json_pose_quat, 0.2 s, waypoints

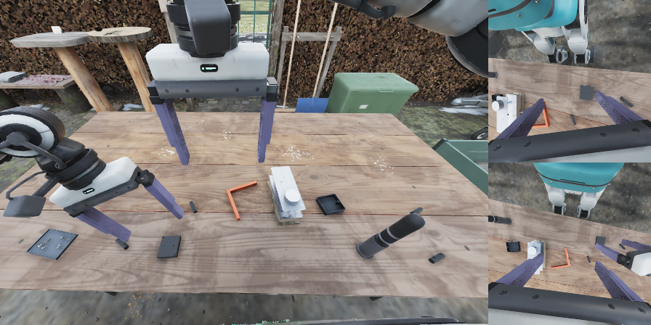R 372 23 370, 0 0 -100, 0 100 0, 128. L 328 205 199, -11 -31 -95, -22 94 -28, 128. Base. Head -3 46. Camera 150 -4 579, 69 -4 -72, -5 -100 0
{"right": {"position": [0.372, 0.023, 0.370], "rotation": [0.000, 0.002, 1.000, 0.000], "gripper": 0.128}, "left": {"position": [0.328, 0.205, 0.199], "rotation": [0.071, 0.100, -0.981, 0.149], "gripper": 0.128}, "base": [0.000, 0.000, 0.000], "head": [-0.051, 0.804]}

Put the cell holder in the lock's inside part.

{"left": {"position": [0.337, 0.236, 0.198], "rotation": [0.037, 0.052, -0.995, 0.078]}, "head": [-0.048, 0.805]}
